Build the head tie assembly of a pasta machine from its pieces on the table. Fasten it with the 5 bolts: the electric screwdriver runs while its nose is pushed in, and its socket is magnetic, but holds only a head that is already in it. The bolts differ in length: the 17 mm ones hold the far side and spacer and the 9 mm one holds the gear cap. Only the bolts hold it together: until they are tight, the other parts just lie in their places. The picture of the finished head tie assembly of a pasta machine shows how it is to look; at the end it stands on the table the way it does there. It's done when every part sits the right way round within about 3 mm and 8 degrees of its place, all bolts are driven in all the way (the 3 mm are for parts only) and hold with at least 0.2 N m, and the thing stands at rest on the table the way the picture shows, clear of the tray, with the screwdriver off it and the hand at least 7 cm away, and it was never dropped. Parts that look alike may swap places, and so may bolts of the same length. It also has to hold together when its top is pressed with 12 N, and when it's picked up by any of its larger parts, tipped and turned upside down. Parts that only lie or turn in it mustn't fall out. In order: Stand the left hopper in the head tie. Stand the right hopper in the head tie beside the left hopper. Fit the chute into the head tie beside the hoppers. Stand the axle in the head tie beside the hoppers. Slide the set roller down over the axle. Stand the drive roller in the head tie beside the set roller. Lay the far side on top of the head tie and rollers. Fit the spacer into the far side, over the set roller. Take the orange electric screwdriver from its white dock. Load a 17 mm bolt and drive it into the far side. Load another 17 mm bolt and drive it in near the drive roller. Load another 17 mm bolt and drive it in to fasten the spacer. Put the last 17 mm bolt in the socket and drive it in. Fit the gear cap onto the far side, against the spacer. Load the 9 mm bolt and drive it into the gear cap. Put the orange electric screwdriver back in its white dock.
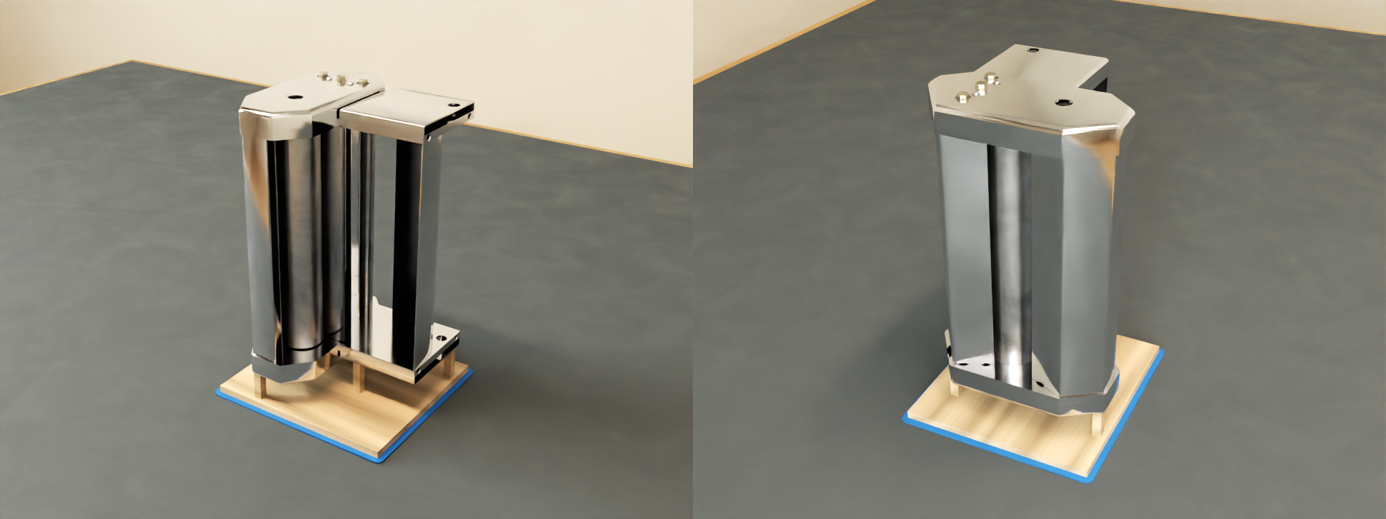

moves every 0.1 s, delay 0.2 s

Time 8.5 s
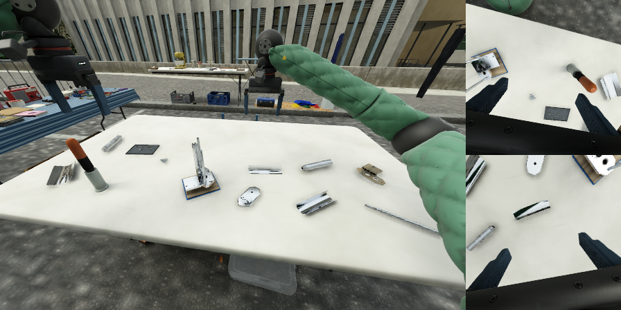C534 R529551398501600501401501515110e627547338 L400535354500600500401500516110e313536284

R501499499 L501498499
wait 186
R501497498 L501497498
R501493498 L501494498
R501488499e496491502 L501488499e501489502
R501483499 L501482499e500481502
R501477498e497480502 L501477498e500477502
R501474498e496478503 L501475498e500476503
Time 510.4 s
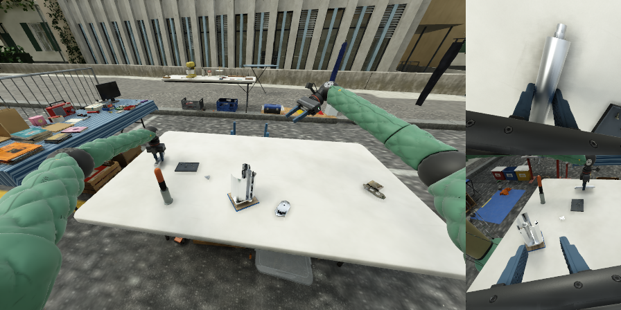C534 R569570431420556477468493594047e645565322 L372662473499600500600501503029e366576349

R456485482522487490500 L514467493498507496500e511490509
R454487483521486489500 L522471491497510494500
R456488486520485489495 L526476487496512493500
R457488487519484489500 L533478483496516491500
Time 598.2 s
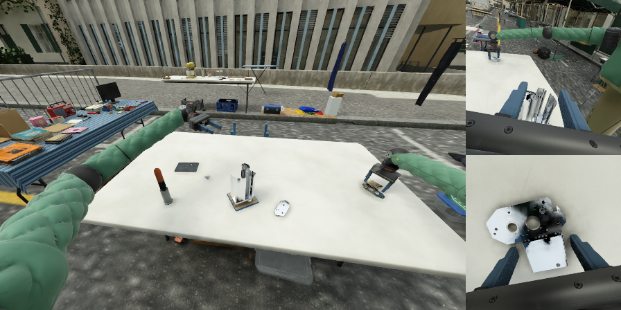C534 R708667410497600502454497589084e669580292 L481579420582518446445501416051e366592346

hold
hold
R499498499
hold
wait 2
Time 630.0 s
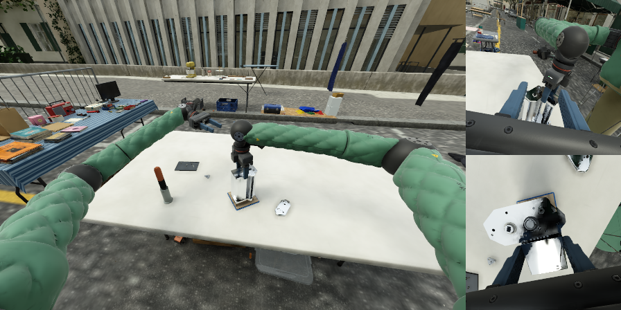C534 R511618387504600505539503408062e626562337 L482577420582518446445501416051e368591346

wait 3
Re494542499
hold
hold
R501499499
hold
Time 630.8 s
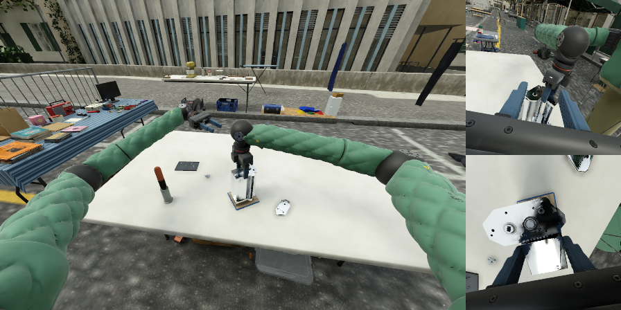C534 R511618387504600505539503408062e625572336 L482577420582518446445501416051e367591346

hold
hold
R501498500
hold
R501499499499500500500
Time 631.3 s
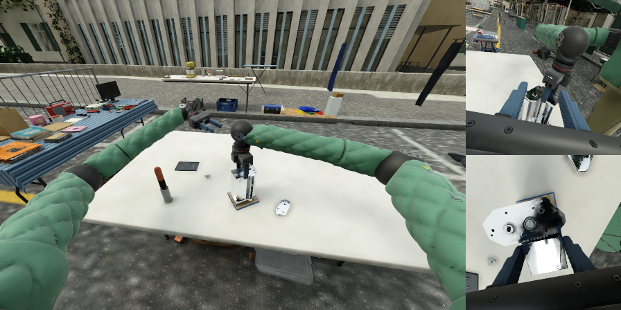C534 R511618387503600505539503408062e625572336 L482577420582518446445501416051e368591346

hold
R501498499499500500500
hold
hold
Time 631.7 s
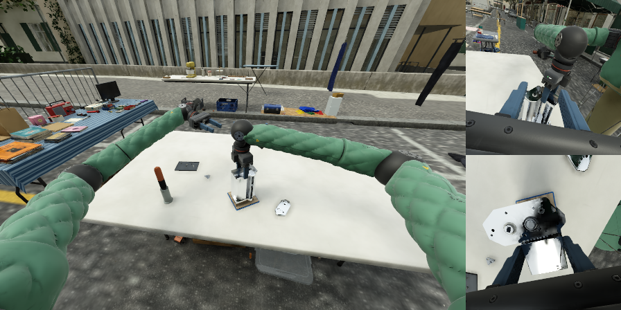C534 R511618387503600503539502408062e625573336 L482577420582518446445501416051e368591347

R501499499500500501500
hold
R501498498
R501498498500500501500
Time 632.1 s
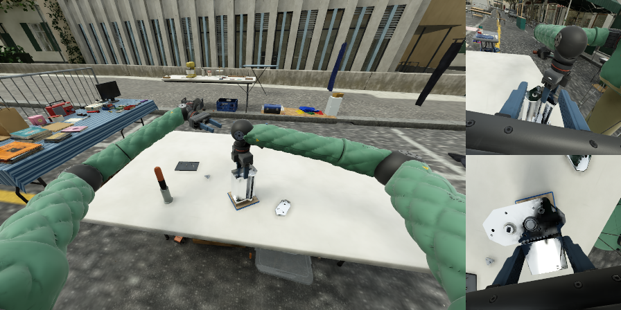C534 R511618387503600502539501408062e625573336 L482577420582518446445501416051e368591347

R501499499
hold
hold
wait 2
Re494520500
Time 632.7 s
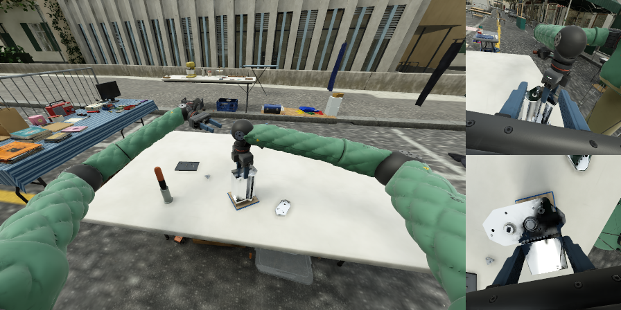C534 R511618387502600502539501408062e625573336 L482577420582518446445501416051e368591347

hold
hold
R500499499500500500500
hold
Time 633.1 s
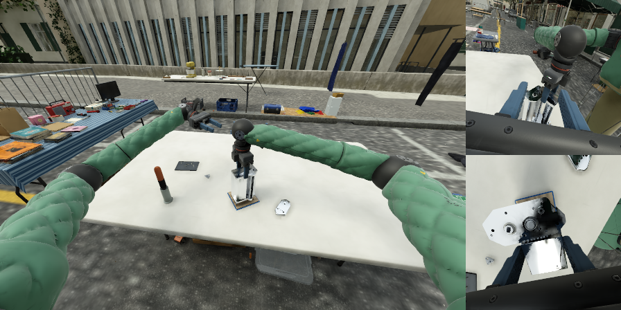C534 R511618387502600502539501408062e625577336 L482577420582518446445501416051e368591347

R501498499502500499500
R501497499504500498500
hold
R501498499
R502499499
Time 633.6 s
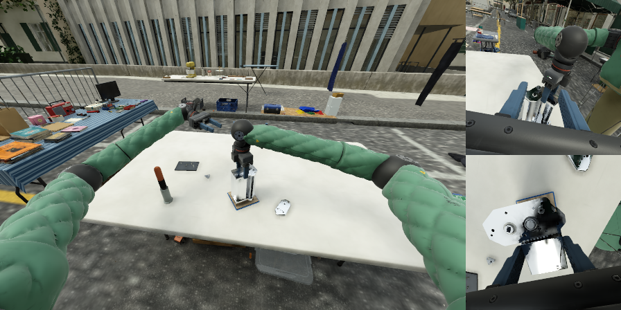C534 R511618387503600504539503408062e624576336 L482577420582518446445501416051e368591346

R503498498
R502498497
R501499497
R500499497
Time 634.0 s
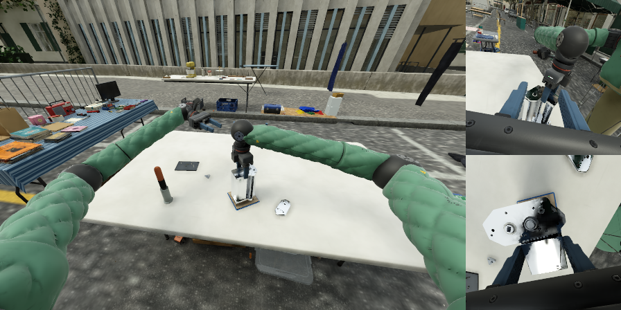C534 R511618387503600505539503408062e625576335 L482577420582518446445501416051e368591346

R499498498
R499498499
R500498500
R501499500
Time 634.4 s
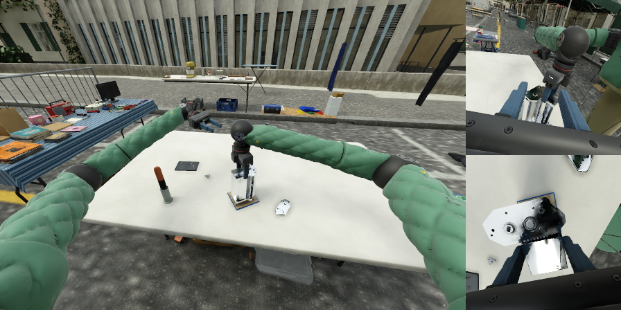C534 R511618386504600505539503408062e624576336 L482577420582518446445501416051e367591346

R502498500
R502498499
R502499498
hold
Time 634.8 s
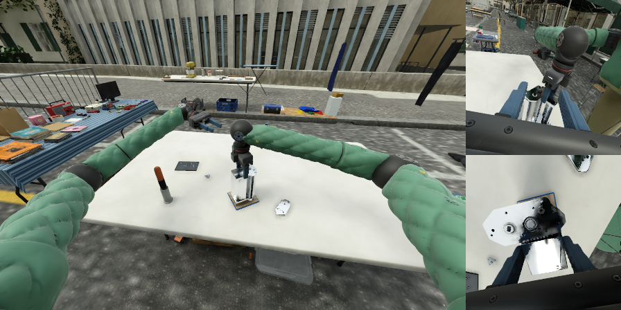C534 R511618387504600505539503408062e624576336 L482577420582518446445501416051e368591347

R501498498
hold
R500498498
R500499499
hold
R501498499
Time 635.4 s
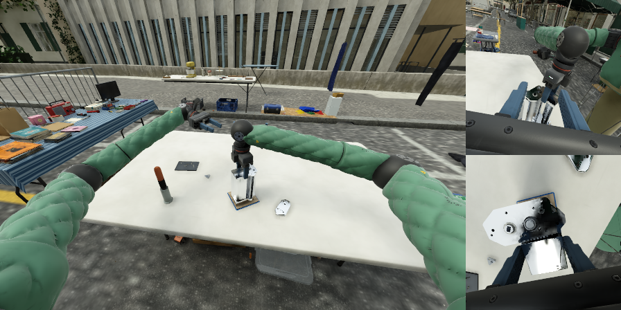C534 R511618386504600505539503408062e625576336 L482577420582518446445501416051e368591346

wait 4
R501498498
Re493525499
hold
hold
hold
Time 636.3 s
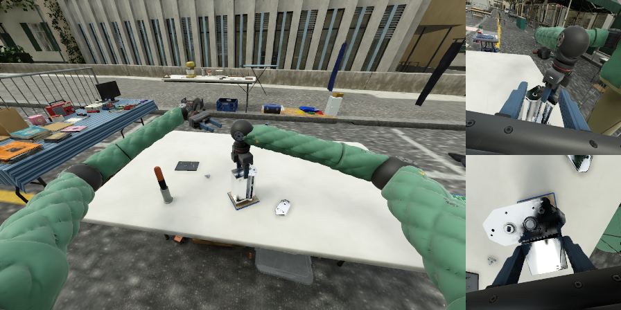C534 R511617387504600505539503408062e624580335 L482577420582518446445501416051e368591347

R501499499
R500499500500501500500
hold
hold
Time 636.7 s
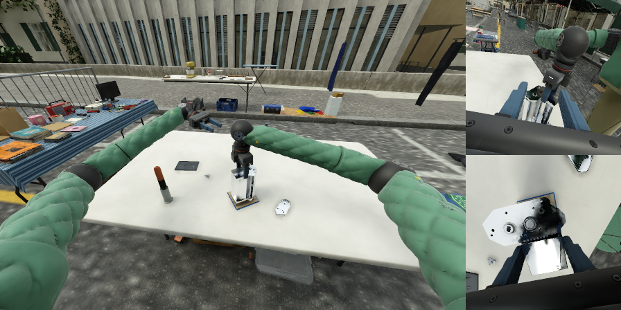C534 R511617387504600505539503408062e623582335 L482577420582518446445501416051e368591346

R501498500499500500500
hold
R500498499499501500500
hold
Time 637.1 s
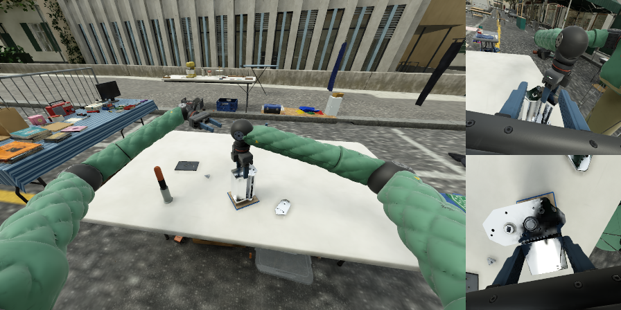C534 R511617387503600503539502408062e623582335 L482577420582518446445501416051e368591347

R501498499500499500500
R501498498
R501498498501499500500
R501498498500499500500
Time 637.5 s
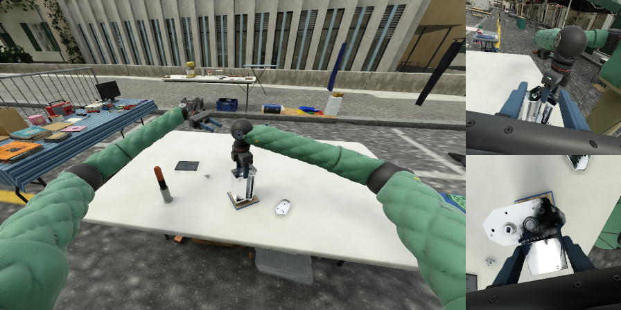C534 R511618387503600501539500408062e623582335 L482577420582518446445501416051e368591347

hold
R501498499500500500500
hold
hold
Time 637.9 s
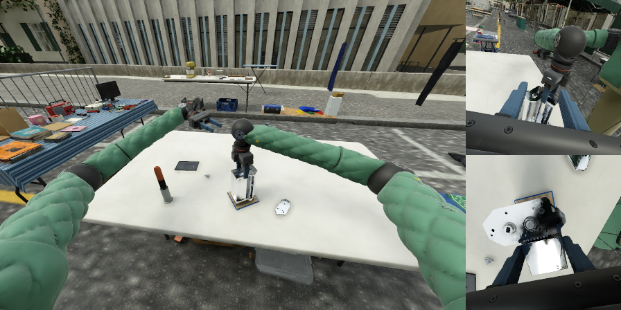C534 R511618387502600501539500408062e623583335 L482577420582518446445501416051e368591346

hold
hold
Re495510500
hold
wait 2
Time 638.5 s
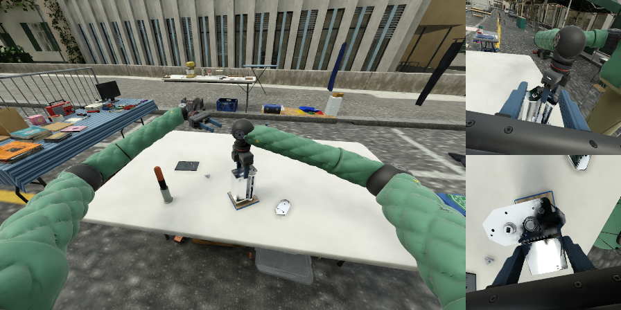C534 R511618387502600501539500408062e623584335 L482577420582518446445501416051e368591346

hold
R500499498500500501500
hold
R501499499500500501500
hold
R501499499500500501500
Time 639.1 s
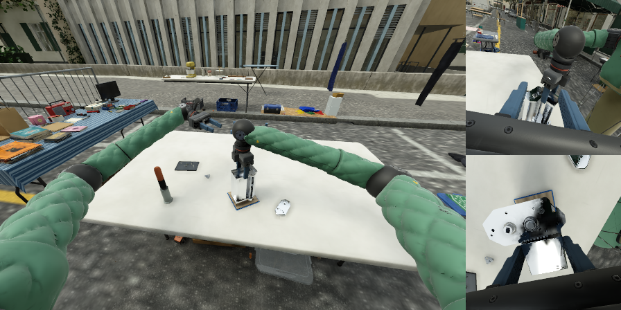C534 R511618387501600501539501408062e623586334 L482577420582518446445501416051e367591346

hold
hold
R501498499
hold
